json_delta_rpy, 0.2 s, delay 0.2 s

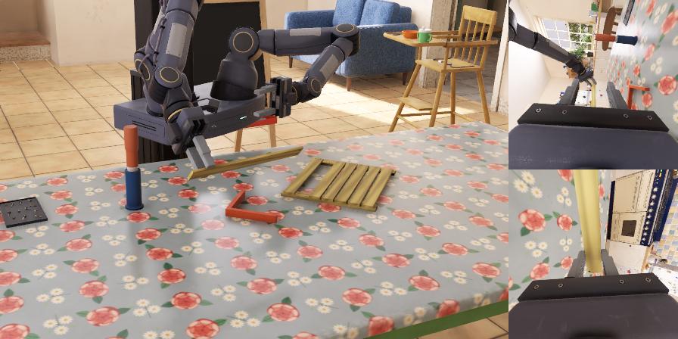R 614 -558 961, 75 -19 -64, 62 -15 77, 31. L 401 -129 980, -1 -100 0, 0 0 -100, 52. Base. Camera 1514 -1470 1446, -60 72 -36, 76 65 2

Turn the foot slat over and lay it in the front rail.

{"right": {"position": {"x": 9.2, "y": 45.5, "z": 5.9}, "rotation": {"roll": 0.1, "pitch": -4.9, "yaw": 13.0}, "grip": 0.19}, "left": {"position": {"x": 0.0, "y": -0.8, "z": -0.1}}}
